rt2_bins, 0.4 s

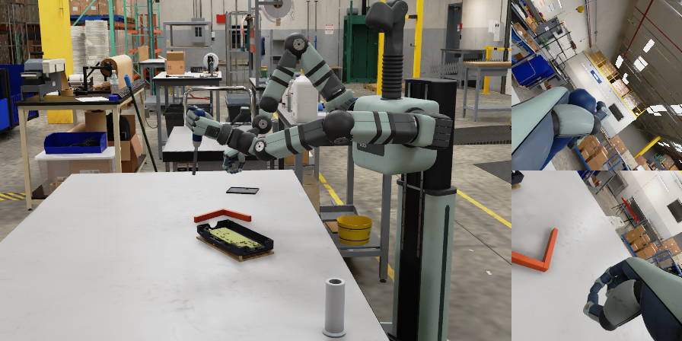R 468 -327 120, 8 -1 -100, 98 -19 8, 0, tips 14 32 90, 16 43 92, 5 37 53, -8 36 47. L 691 -142 372, 39 -82 42, -88 -47 -10, 0, tips 31 -53 87, 16 -29 65, 5 -27 63, -7 -23 59. Base. Camera 1300 1561 589, -43 -88 -22, -90 44 -1

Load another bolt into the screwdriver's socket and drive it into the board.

0 145 150 135 124 129 179 255 128 128 128 128 128 128 128 128 128 128 128 128 128 126 119 127 128 128 255 128 128 128 128 128 128 128 128 128 128 128 128 128 128 128
